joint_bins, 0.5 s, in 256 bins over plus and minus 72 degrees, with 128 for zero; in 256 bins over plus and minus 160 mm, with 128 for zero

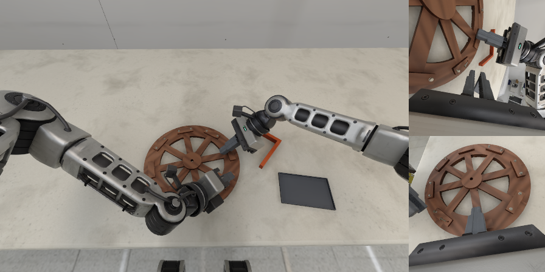R joints 53 35 -78 78 105 -59 -77, 435 -63 39, -16 65 -74, 97 23 0, 0. L joints 69 19 -128 120 -19 -61 0, 322 -61 74, 56 -64 -53, 19 -52 83, 11. Torso joints 436. Base. Head 0 53. Camera 114 0 541, 60 0 -80, 0 -100 0

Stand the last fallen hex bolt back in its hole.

128 128 128 127 128 128 127 1 127 111 126 126 145 98 69 25 130 128 128 128 128 128
